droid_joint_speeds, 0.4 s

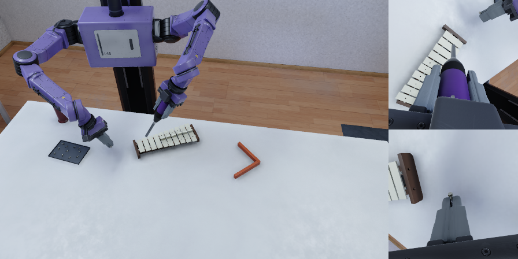R joints 94 24 76 77 96 70 7, 575 -8 50, 0 44 -90, 32 -85 -42, 2. L joints 139 37 33 78 5 -85 -8, 574 225 225, 1 -48 -88, -69 -63 34, 37. Torso joints 630. Base. Camera 1466 341 1040, -70 1 -72, 2 100 -1

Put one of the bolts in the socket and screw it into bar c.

[-0.25, -0.18, 0.27, -0.11, 0.10, -0.27, -1.36, 1.00, 0.00, 0.00, 0.00, 0.01, 0.00, 0.01, 0.00, 0.71, 0.000, 0.000, 0.000, 0.000]
